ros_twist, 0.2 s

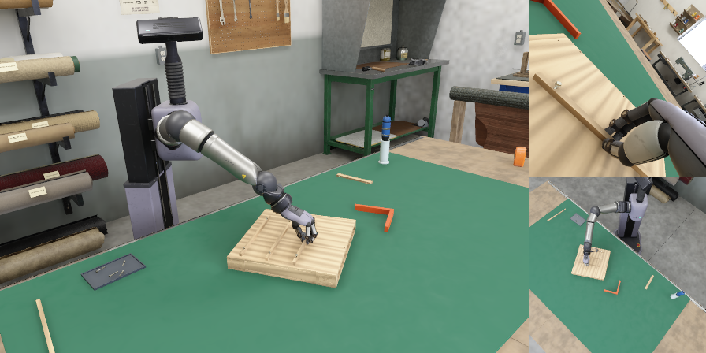R 544 -486 50, 9 5 -100, 95 -30 7, 1, tips 13 33 103, 20 46 105, 6 47 104, -9 34 53. Base. Camera 576 -1525 654, -13 92 -37, 99 12 -4

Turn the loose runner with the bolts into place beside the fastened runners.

twist: {linear: {x: 0.000, y: 0.000, z: 0.000}, angular: {x: 0.00, y: 0.00, z: 0.00}}
gripper: {position: 0.010}
thumb: {thumb_x: 0.000, thumb_y: -0.014, thumb_z: 0.001}
index: {index_x: 0.000, index_y: 0.007, index_z: 0.002}
middle: {middle_x: 0.000, middle_y: 0.007, middle_z: 0.001}
ring: {ring_x: 0.000, ring_y: 0.000, ring_z: 0.000}
cmd_vel: {linear: {x: 0.000, y: 0.000}, angular: {z: 0.00}}
